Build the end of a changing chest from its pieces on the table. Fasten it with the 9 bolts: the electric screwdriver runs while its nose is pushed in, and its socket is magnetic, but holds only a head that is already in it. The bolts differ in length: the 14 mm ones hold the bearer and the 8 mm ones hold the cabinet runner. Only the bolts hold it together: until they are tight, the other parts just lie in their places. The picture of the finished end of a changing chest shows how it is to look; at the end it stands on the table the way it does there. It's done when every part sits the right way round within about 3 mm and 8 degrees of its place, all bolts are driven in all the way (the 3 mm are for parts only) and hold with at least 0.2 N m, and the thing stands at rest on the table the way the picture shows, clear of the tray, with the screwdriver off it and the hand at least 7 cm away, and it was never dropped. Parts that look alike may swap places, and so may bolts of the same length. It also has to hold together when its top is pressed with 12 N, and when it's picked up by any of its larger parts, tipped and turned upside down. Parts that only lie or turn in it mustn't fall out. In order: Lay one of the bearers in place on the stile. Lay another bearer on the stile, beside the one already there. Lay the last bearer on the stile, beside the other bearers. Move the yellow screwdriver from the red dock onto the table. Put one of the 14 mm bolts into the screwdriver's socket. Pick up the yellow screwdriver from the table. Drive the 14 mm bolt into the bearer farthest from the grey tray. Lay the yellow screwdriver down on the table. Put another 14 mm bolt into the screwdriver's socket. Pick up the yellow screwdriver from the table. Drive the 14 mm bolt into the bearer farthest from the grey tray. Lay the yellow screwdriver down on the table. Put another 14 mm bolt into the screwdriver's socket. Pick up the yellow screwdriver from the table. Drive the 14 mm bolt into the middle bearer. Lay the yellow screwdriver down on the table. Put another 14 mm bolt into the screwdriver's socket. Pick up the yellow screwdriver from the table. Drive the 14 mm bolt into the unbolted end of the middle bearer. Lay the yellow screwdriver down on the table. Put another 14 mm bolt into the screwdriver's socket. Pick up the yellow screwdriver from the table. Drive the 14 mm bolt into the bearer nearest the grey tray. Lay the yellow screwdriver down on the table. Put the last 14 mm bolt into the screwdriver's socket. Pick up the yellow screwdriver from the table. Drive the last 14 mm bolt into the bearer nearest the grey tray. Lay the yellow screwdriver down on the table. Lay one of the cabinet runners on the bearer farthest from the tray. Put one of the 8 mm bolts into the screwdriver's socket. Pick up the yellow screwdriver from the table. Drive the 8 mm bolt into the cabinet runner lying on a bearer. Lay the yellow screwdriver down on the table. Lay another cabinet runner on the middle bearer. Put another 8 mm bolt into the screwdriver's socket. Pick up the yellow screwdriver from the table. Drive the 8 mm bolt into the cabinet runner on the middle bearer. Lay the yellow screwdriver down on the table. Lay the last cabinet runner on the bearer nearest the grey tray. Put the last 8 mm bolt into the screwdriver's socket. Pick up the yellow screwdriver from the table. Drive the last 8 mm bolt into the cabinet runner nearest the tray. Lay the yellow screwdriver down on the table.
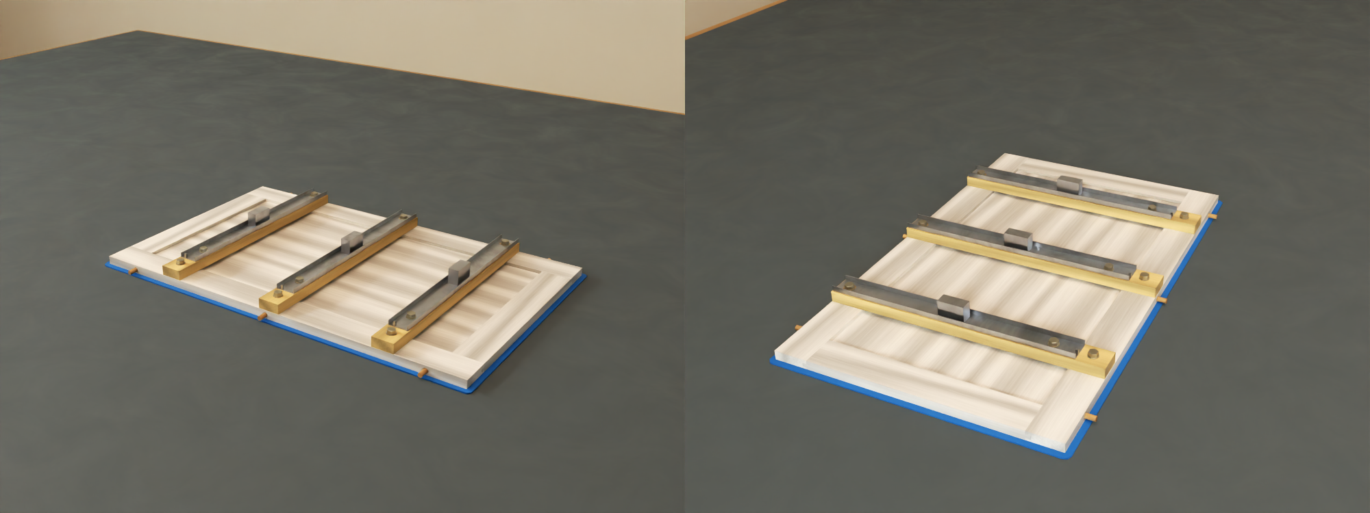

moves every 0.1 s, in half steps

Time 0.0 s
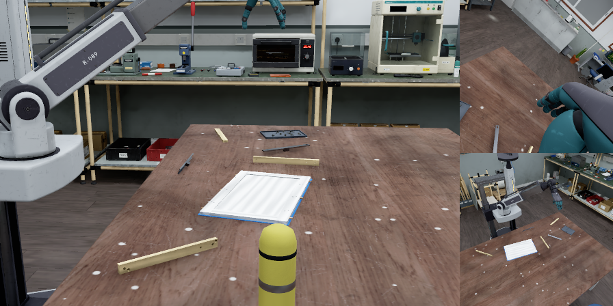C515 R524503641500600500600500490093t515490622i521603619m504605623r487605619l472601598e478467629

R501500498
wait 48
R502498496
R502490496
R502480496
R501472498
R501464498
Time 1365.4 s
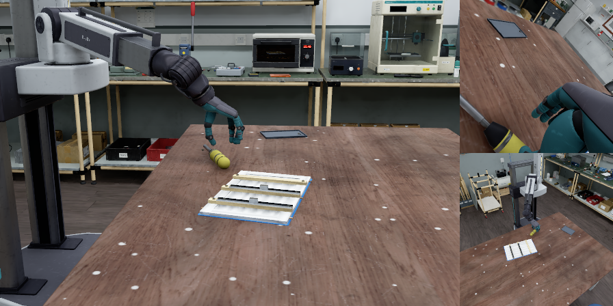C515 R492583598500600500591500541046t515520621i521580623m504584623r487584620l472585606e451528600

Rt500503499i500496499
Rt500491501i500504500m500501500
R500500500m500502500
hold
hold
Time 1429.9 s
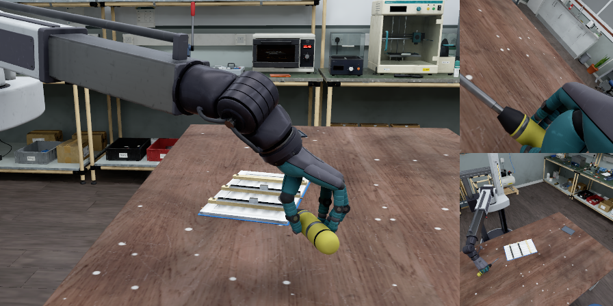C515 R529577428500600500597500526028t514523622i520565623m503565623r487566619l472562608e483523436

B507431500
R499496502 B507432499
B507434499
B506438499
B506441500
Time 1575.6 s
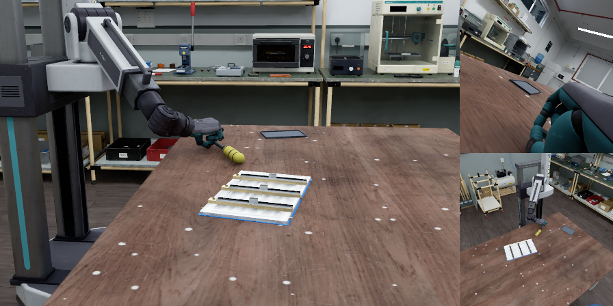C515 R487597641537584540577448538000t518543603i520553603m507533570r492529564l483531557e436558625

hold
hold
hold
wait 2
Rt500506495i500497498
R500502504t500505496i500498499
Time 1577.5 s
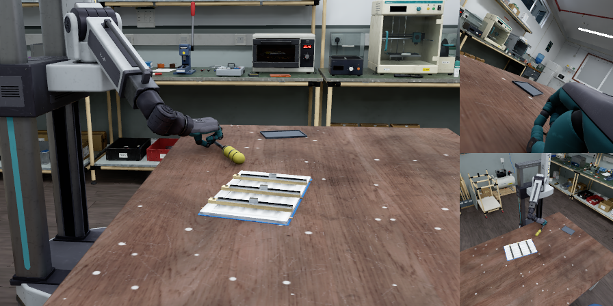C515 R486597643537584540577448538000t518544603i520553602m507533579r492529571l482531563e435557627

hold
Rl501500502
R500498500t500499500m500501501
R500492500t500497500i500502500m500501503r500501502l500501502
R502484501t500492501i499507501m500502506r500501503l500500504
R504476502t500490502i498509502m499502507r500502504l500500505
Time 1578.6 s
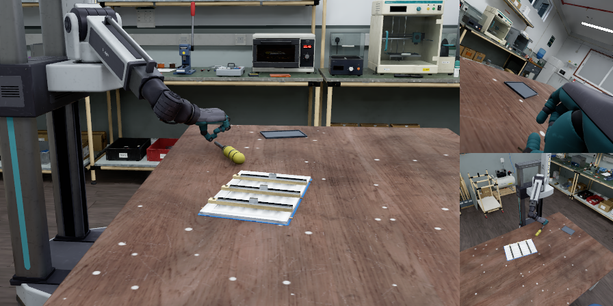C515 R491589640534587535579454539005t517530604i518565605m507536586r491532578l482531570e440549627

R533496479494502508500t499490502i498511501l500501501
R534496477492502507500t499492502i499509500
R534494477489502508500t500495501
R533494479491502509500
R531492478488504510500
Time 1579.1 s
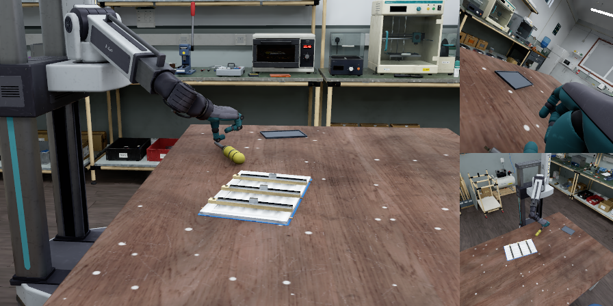C515 R500588634527592528584463541020t517521605i517575605m507536586r491532578l482532570e449544623

R526494480488504510500
R523492482487504512500
R514492485486504513500
R505490489486504513500
R496490495486504513500
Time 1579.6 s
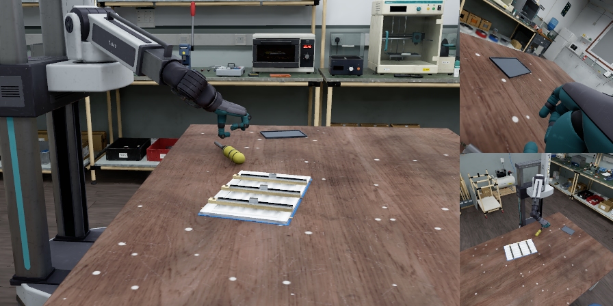C515 R503586630517597516588478541020t517521605i517575605m507536586r491532578l482532570e455537624

R487490500486504513500
R478490504486502513500
R473492509488502514500
R469492511488502514500
R469494511489502512500
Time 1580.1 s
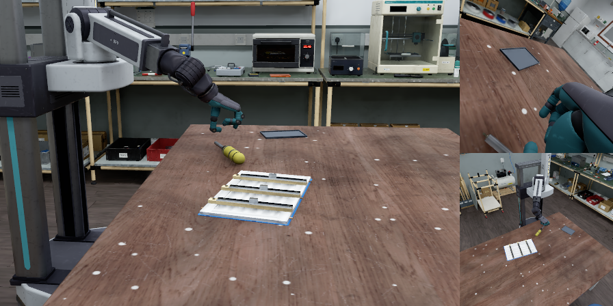C515 R496584631506600505591493541020t517521605i517575605m507536586r491532578l482532570e453530630

R471494512490502511500
R479496510494502508500
R487498507497502505500
hold
hold
R503500499
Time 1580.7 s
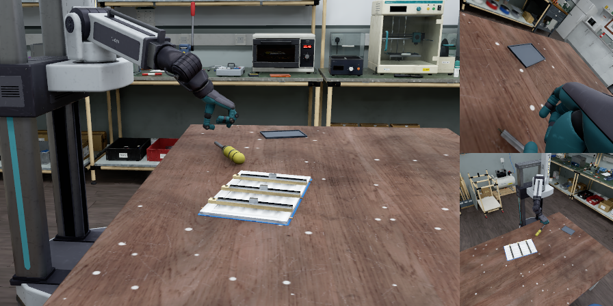C515 R491583633500600500592500540020t517521605i517575605m507536586r491532578l482532570e450527635

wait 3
Rt500499500i500500501
Rt500496504i500506507m499504507r500500502
Rt502487512i501516514m498517524r498506520l500502509
Rt501477515i502524512m497545535r496533540l495518528
Rt496475512i504519508m498556530r496560540l491548533
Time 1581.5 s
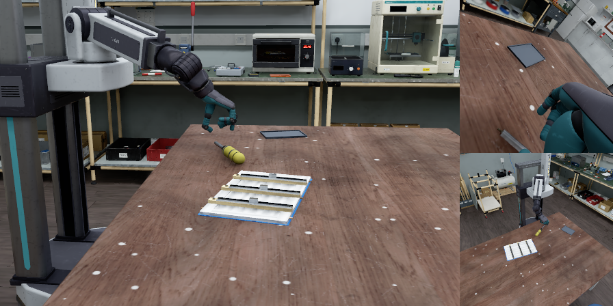C515 R491583633500600500592500540047t518509616i517590618m505552609r490538598l481535581e450527635

Rt497481505i504510502m499546514r498562523l489560521
Rt498490501i503504500m500527501l494551503
Ri501503499m500515498r500522496l499525495
Rr500510497l501511495
Rl500506497
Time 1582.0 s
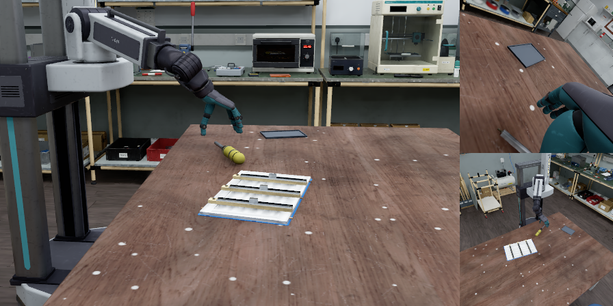C515 R491583633500600500592500540093t515490622i521603619m504603623r487604620l472598601e450527635

R504500497t500505500i500496501m500493500r500498499l500497501
R505500489t500509500i500493502m500489500r500493500l500492504
R512500477t499511500i500490502m500487500r500490500l500493504
R516500463t499511500i500493502m500488500r500490500l500495502
R521500455t500511500i500494501m500489500r500490500l500495502
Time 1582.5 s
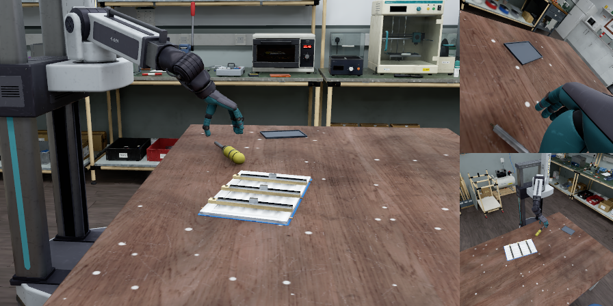C515 R492583629500600500592500540079t515500622i521595621m504593622r487597620l472593603e452527631

R523500451t500511500i500493501m500495500r500489500l501493502
R523500451t500506500i500491501m500496500r500495500l501494502
R523500451498500499500t500501500i500493501r500496500l500498501
R525500452t500499500r500497500
R524500454t500501500i500498500l500499500
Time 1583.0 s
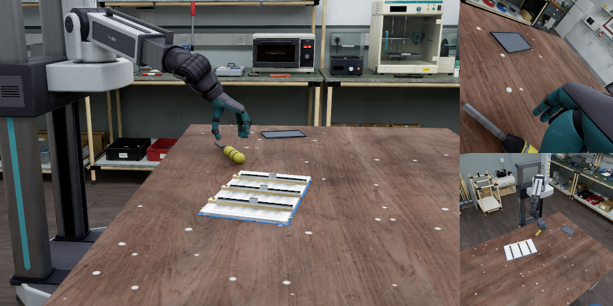C515 R499583615500600500592500540059t515510622i521584623m504584623r487585620l472586605e458528618

R518500460t500502500
R512500472t500503500i500498500m500498500
R508500484t500508499i500495500m500497500
Rt500501500i500501500m501500500
Rt500499500i500502500m500501500
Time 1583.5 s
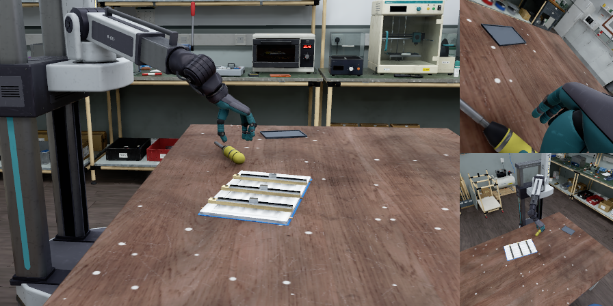C515 R502583608500600500592500540050t515516621i521580623m504582623r487584620l472585605e461528612

Ri500503500
hold
hold
hold
hold
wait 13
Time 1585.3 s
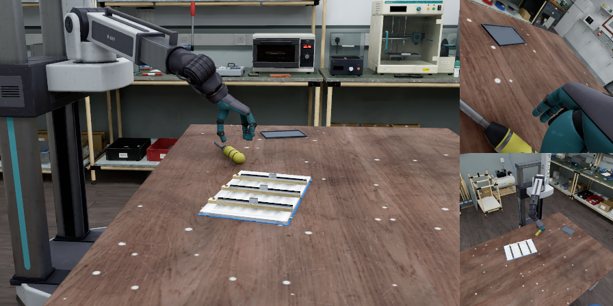C515 R502583609500600500592500540056t515512622i521583623m504583623r487584620l472585605e461528612

R500504500
R498510499500502500500
R496520495500504500500
R494532495500506500500
R493538496500506500500
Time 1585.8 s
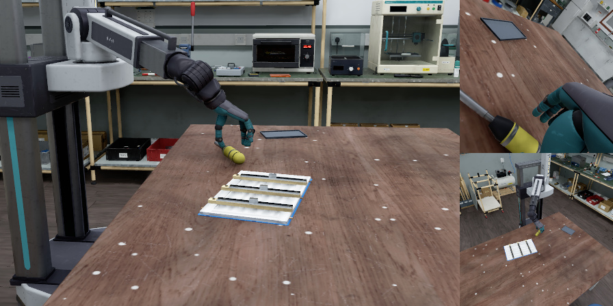C515 R500588608500600500593500537056t515512622i521583623m504583623r487584620l472585605e460531612

R495538497500504500500
R497532496
R500522500
R502510501
R502504501
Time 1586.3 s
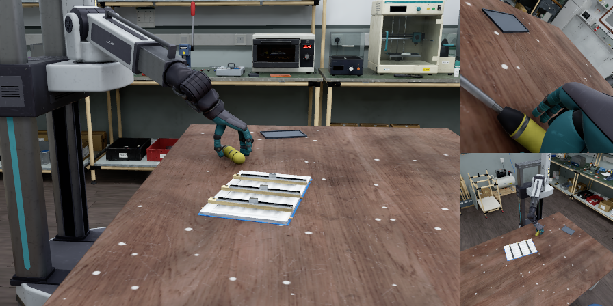C515 R499594608500600500593500536056t515512622i521583623m504583623r487584620l472585605e459537612

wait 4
Rl500506499
Rt500503500i500496500m500496500r500496500l500503500
Rt500504500i500495500m500495500r500495500l500501500
Rr500495500l500497501
Rt500503500i500495500m500495500r500495500l500496501
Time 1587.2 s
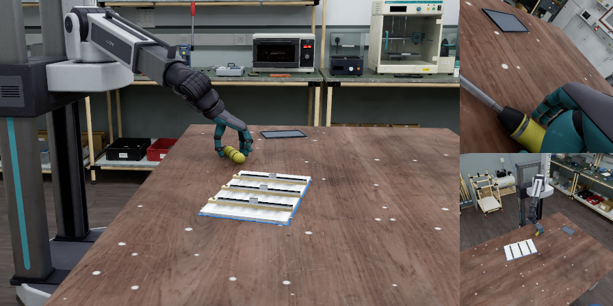C515 R499594608500600500593500536048t515515622i521579623m504579623r488579620l472587605e459537612

Ri500495500m500495500r500495500l500496501
Ri500495500r500495500l500496501
Rt500501500i500495500m500496500r500495500l500499500
Rt500502500i500494500m500496500r500494500l500499500
Rt500503500i500494500m500496500r500494500l500499500
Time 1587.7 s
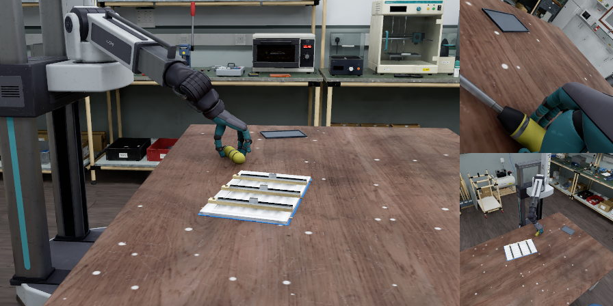C515 R499594608500600500593500536039t515518622i521571623m504572623r488572620l472583606e459537612

Rt500504500i500494500m500496500r500494500l500501500
Rt500504500i500494500m500496500r500494500l500500501
Rt500505500i500499500m500496500r500494500
Rt499500500m500496500r500499500l500498501
Rm500495500l500496501
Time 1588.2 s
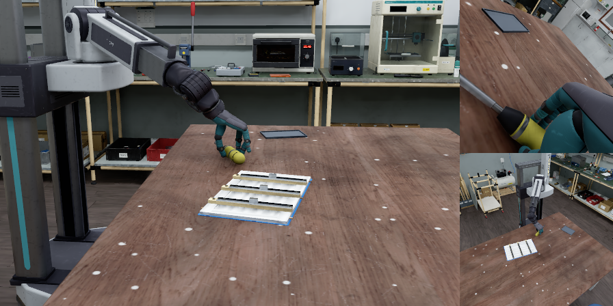C515 R500594608500600500593500536032t515520622i521567623m504567623r487566620l472582606e459537612

Rt500505499i500494499m500500499r500497499l501493501
Rt501511498i500491499m500500499l501491501
Rt501512497m500499499l500490501
Rl500489500
Rt501511498l500489500
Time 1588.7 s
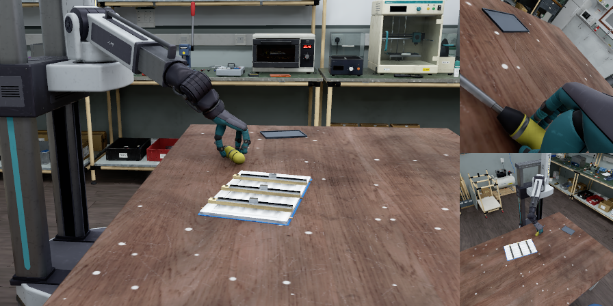C515 R500594608501600500593500536030t515521622i521565623m504567622r487566620l472569608e459537612

hold
hold
hold
Rt502521494i499488497m501495498r501496499
Rt503534487i499481495m501492497r501494498
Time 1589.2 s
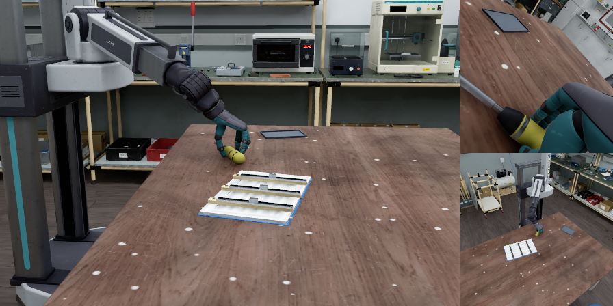C515 R500594608500600500593500536029t515521622i521565623m504566622r487566620l472562608e459537612

Rt504539483i499477493m501490496r501493498
Rt504539483i499476493m500489497
Ri499475492l500498500
hold
Rt504540482i499476492l500499500
Rl501498500
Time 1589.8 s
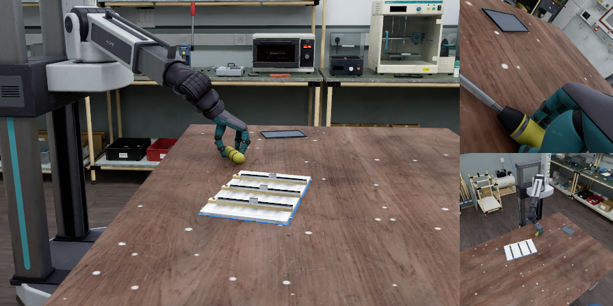C515 R500594607501600500593500536028t516522622i522564623m504565623r488565620l472561608e459537612

hold
hold
Rl500501500
hold
Rt504540482
hold
Rl500499500
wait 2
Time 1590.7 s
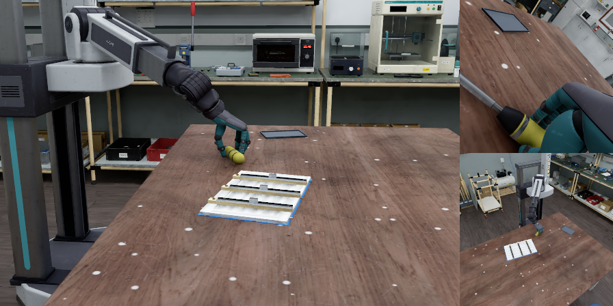C515 R500594607501600500593500536028t516522622i523564623m504565623r488565620l473561608e459537612

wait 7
Rl501500500
hold
hold
hold
hold
hold
Rl500499500
hold
R500496500
R500490500
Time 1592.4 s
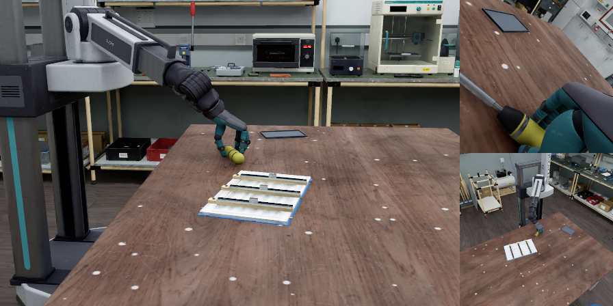C515 R499594607500600500593500536028t516522622i523564623m504565623r488565620l473561608e459537612

R500476500r500495499l499500500
R500460500
R502444501m501490496
R502434501r500494498
R503438499
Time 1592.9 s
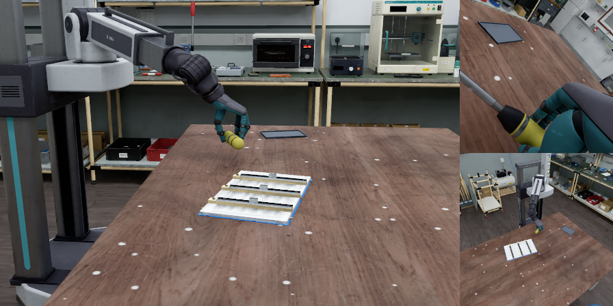C515 R499581608500600500593500536028t517522622i523564623m505565623r487564620l472561608e459528613

R501454498
R500474500
Ri497475492
Rr501495499
Ri498475492
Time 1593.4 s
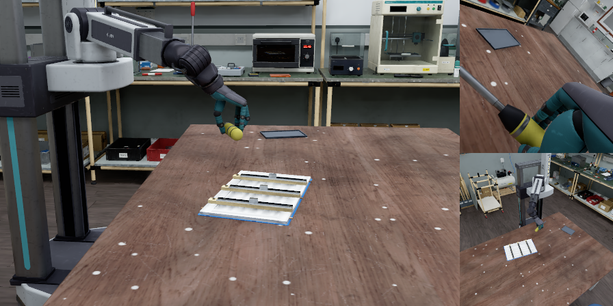C515 R499576607500600500593500536027t517522622i519565623m505564622r487563619l472561608e458522613

R502498501i501476493
Rm500491496
Rt502540482 B500498500
Rr500495498 B500495500
B500490500
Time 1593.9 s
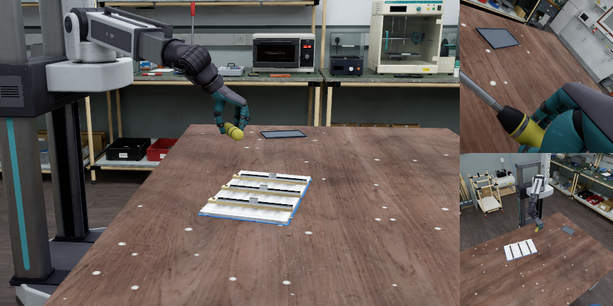C515 R499576606500600500593500536027t517522622i523564623m505564622r488564620l472561608e458522612

B500484500
B500479500
Rr500496499 B500475500
B501470500
B501465500
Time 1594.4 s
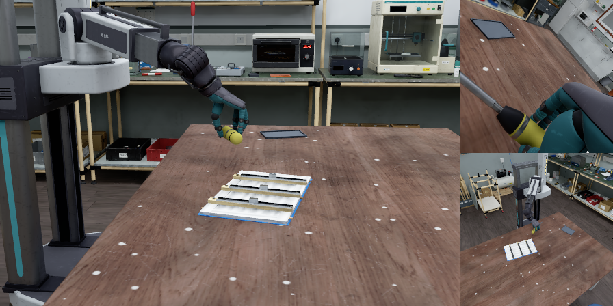C515 R498576593500600500593500536028t516522622i523564623m505564622r487564620l472561608e457522600

Rr501495499 B500460500
B500456500
B500452500
B501448500
Rr500494498 B501445500
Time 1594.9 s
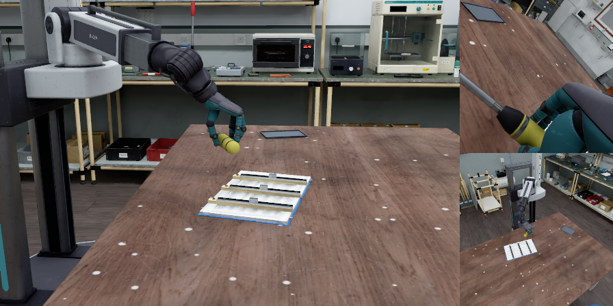C515 R495576568501600500593500536028t516522622i523564623m505565622r488564620l472561608e454522576

B501441500
B500438500
R501498498r500495499 B500435500
B501433499
B501431499
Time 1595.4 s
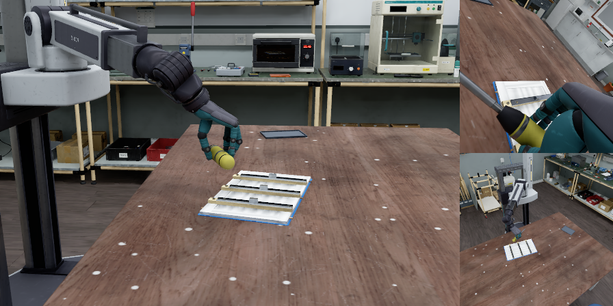C515 R491576534501600500594500535028t516522622i523564623m505565622r488564620l472561608e451522543

Rr501494498 B501430500
B501427500
B500427500
Ri497476492 B500426500
Rr500495499 B501425500
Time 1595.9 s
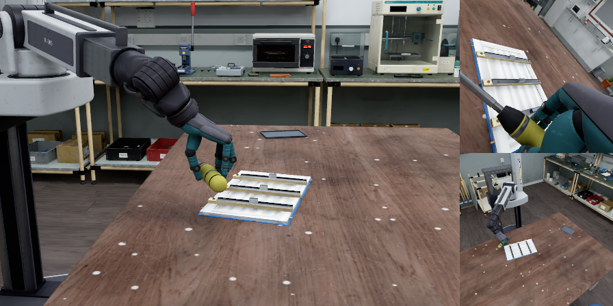C515 R487576495501600500594500535027t516522622i520564623m504564622r488564620l472561608e446522504

Ri498477492 B501426500
Ri501477493 B501425500
Rt503540481 B501426500
Rr500495499 B501427500
Rt502539482 B500429500
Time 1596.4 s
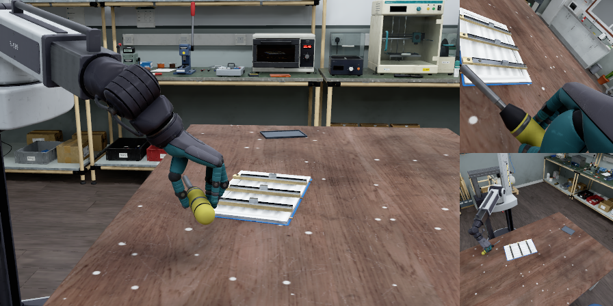C515 R483576460500600500594500535027t517523622i518565623m504565622r488563620l472561608e442522465

B500430500
Ri502475492r501494498 B501432500
B501435500
Rt501539482 B500439500
Rr500495499 B500442500
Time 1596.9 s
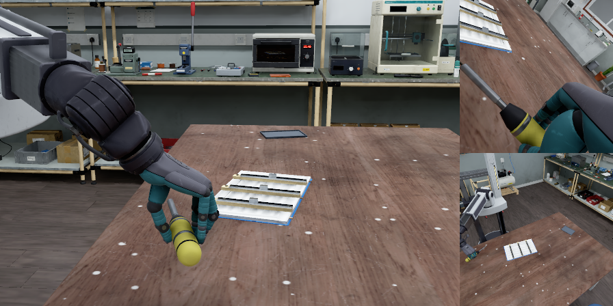C515 R479576421500600500594500535027t517523622i518565623m504565622r488563620l472561608e438522430

B501444500
B501447500
Rr501494498 B500451500
Rt500539482 B500456499
B501460499
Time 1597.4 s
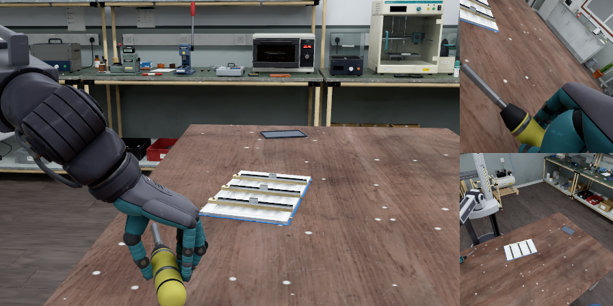C515 R476577397500600500594499535027t517523622i518565623m504565622r487563620l472561608e435522402

B501464500
B500469500
B500474500
Rt500539482 B500478500
B500483500
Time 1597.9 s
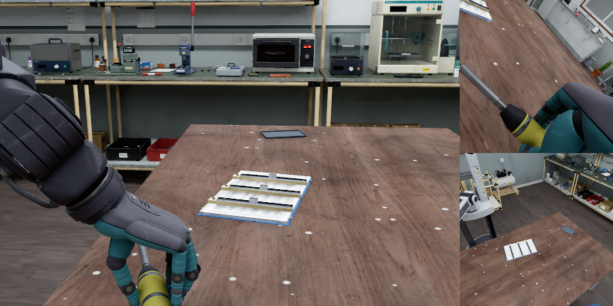C515 R474576380500600500594500535027t516523622i518565623m504565622r488564620l472561608e434522386

B500488500
B500494500
hold
hold
hold
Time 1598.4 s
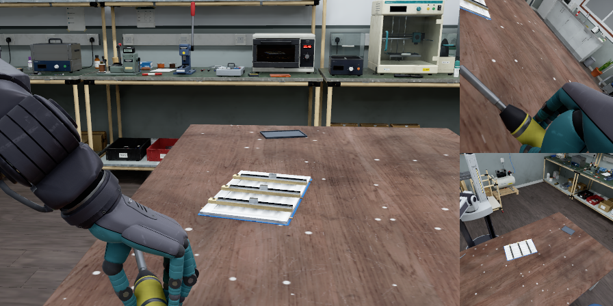C515 R474576378500600500594500535027t515523622i518565623m504565622r487564620l472561608e433522383

hold
hold
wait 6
Rt500539482i502474492
R502498501t500537484i502476493m500491497r500494498
R507496513498498499500t499533486i502478494m500492497
